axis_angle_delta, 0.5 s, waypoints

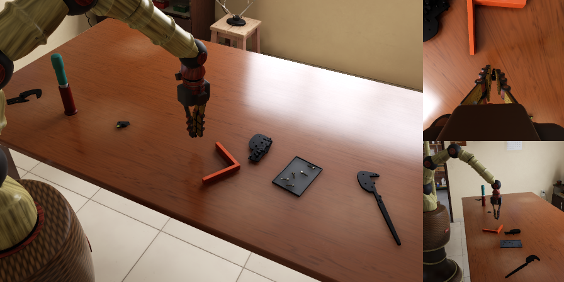R 635 131 69, -1 0 -100, -100 -7 1, 11. Base. Camera 123 -770 901, 41 64 -65, 84 -54 0

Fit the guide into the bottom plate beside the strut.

position: 9.4 -8.2 -0.1; rotation: -0.01 -0.01 -1.00 34.6; gripper: 0.7
